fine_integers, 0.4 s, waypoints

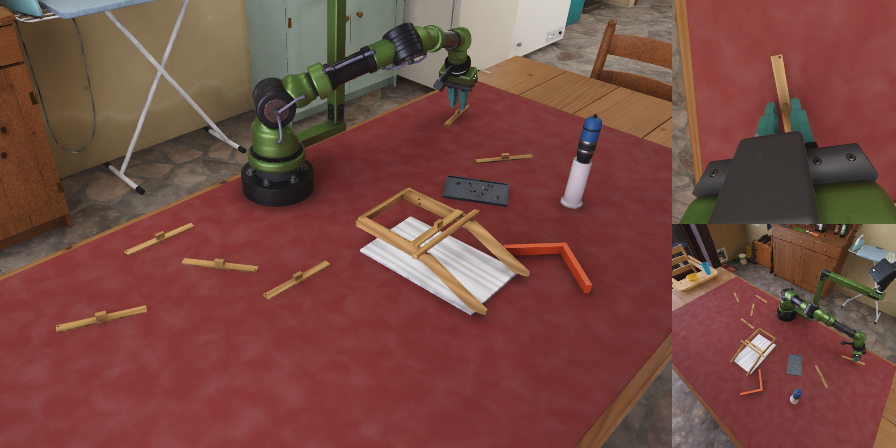R 46 632 38, -9 34 -94, 96 27 0, 20. Camera 985 -755 771, -59 56 -58, 69 73 1
4560,63245,3831,-17218,-22635,-3141,1982

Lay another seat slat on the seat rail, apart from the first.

4615,63083,2250,-17234,-22628,-3144,1982
